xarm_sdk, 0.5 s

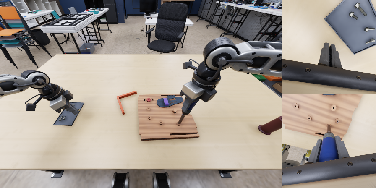R 353 -187 929, -1 1 -100, 50 -86 -1, 31. L 402 332 820, 0 -20 -98, 85 52 -11, 4. Base. Head 0 47. Camera 119 0 1248, 68 0 -73, 0 -100 0
right.set_servo_cartesian([352.9, -186.6, 929.0, -179.5, 0.3, 30.1])
right.set_gripper_position(243)
left.set_servo_cartesian([401.7, 332.4, 819.9, -173.7, 9.9, 122.9])
left.set_gripper_position(30)
base.move(0.0, 0.0, 0.0)
head.move(0.0, 46.9)

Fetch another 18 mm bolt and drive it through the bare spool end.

right.set_servo_cartesian([351.8, -186.5, 923.8, -180.0, 0.1, 30.2])
right.set_gripper_position(166)
left.set_servo_cartesian([418.2, 254.0, 830.0, -167.2, 28.4, 116.5])
left.set_gripper_position(0)
base.move(-0.1, 0.0, 0.0)
